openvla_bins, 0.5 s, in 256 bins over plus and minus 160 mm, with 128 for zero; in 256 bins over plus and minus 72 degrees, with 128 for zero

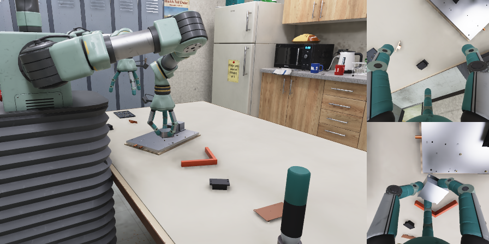R -78 37 1069, 0 96 28, 91 -11 41, 38, tips 0 -19 145, 27 16 146, -26 15 146. L -267 -156 1327, -1 96 27, 50 24 -83, 142, tips 0 82 147, 71 -41 147, -71 -41 147. Base. Camera 421, 1 -96 -27

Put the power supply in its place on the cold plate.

120 136 161 128 94 118 41 128 128 128 128 128 127 128 129 127 128 128 128 128 128 128 255 128 128 128 128 128 128 128 128 128 128 128 128
